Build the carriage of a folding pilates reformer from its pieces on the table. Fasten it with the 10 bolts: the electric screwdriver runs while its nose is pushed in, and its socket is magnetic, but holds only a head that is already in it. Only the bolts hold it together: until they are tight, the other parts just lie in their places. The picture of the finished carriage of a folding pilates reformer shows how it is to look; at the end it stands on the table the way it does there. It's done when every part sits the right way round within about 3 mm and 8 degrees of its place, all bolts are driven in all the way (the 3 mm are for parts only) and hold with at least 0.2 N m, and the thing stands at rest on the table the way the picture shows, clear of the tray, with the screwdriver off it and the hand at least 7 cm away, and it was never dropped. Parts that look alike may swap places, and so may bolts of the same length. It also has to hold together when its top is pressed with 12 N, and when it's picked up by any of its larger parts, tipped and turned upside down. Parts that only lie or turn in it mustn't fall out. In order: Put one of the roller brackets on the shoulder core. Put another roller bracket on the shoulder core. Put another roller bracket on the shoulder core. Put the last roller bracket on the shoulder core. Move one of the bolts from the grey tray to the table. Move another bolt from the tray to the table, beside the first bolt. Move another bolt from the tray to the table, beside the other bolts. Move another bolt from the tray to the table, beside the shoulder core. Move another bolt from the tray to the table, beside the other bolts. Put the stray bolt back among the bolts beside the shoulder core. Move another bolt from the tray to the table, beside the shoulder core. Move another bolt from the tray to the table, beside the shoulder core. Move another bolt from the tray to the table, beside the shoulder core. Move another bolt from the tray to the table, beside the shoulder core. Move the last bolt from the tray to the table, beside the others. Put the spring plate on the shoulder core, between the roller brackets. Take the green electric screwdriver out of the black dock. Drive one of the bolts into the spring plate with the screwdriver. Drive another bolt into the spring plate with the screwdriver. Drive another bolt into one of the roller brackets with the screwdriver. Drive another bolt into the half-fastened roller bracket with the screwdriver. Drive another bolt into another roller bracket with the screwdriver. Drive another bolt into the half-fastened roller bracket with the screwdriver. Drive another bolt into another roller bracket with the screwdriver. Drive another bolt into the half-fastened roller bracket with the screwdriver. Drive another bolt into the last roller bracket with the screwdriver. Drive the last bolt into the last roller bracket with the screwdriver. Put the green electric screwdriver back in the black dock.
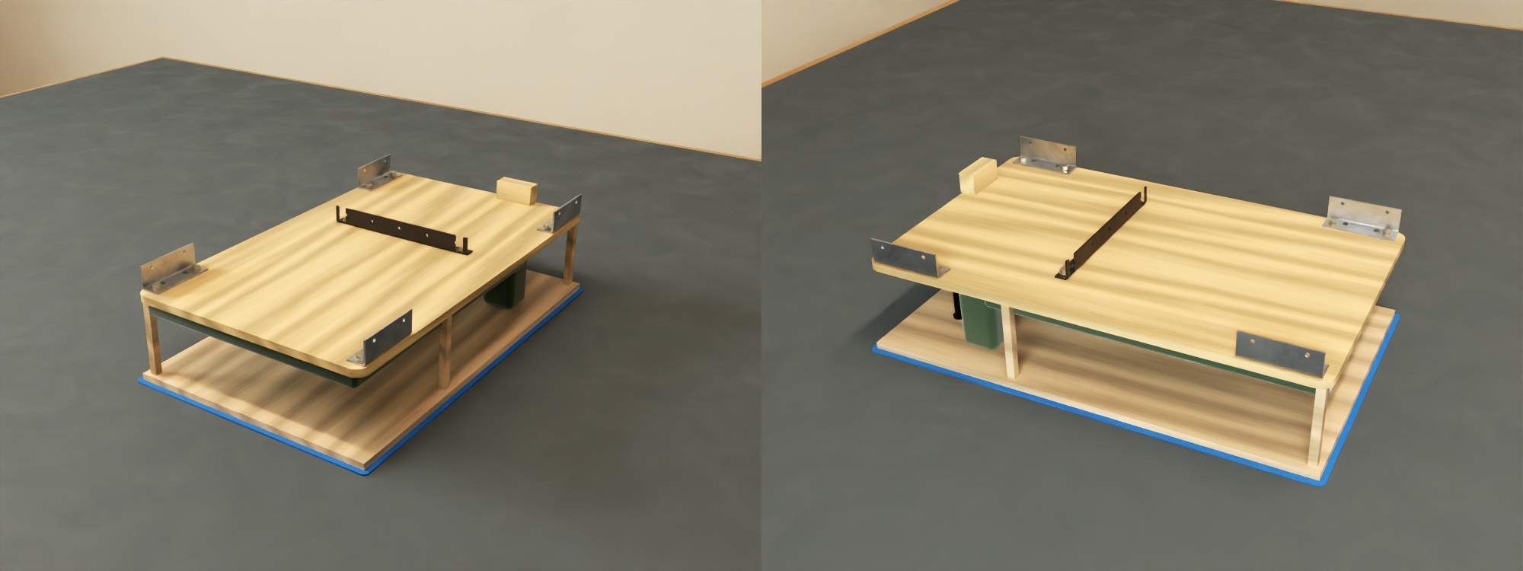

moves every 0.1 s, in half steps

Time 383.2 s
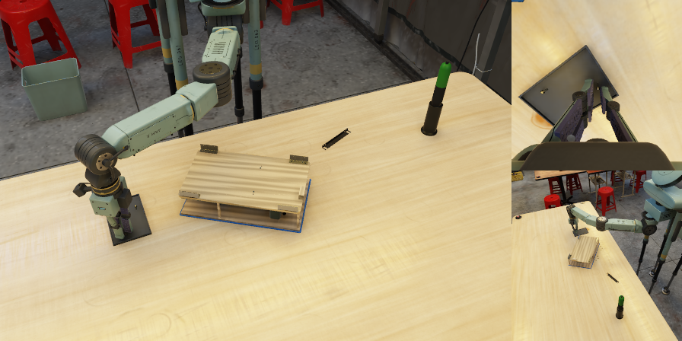C543 R408731451500600500479500402011e465673521

hold
R502502500500500500494
R502502500500500500494
R500502500500500500490
